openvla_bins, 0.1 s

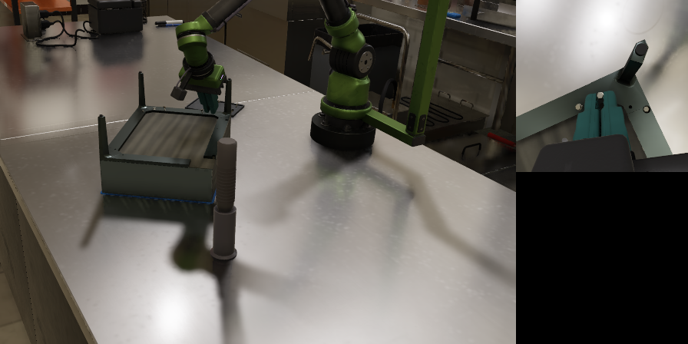R -113 -159 1420, 12 57 81, 94 19 -28, 6. Camera 604, 5 -89 -44

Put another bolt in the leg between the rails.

128 129 128 128 128 128 0
